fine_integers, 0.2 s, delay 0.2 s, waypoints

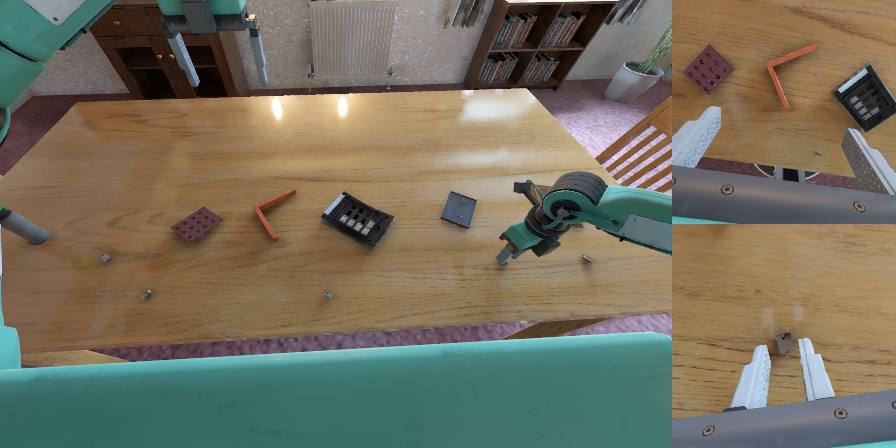R 402 -433 35, 0 0 -100, 27 -96 0, 27. L 613 160 363, 0 0 -100, 0 -100 0, 110. Base. Head -3 54. Camera 127 -5 579, 58 -3 -81, -5 -100 0
40215,-43302,3547,31098,4198,-38,2663,61344,16023,36318,-31411,9,14,11000,0,0,0,-537,9442

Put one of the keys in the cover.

40015,-43291,2547,31055,4332,16,2463,61407,16097,36363,-31417,9,14,11000,-1,-31,6,-495,9441
